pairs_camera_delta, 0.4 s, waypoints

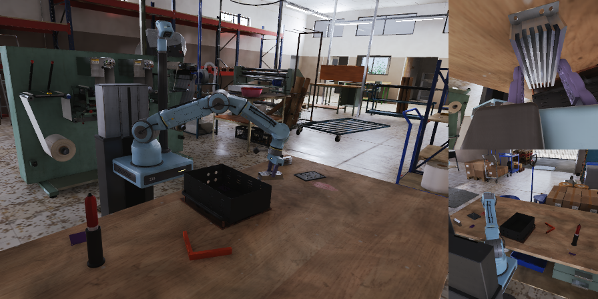R 222 105 1417, -24 94 22, 25 28 -93, 46. Base. Camera 559, 4 -96 -28

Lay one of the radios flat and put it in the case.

position x=+3 y=-103 z=-30 rotation rx=-0.1 ry=+0.0 rz=+0.0 grip=-6
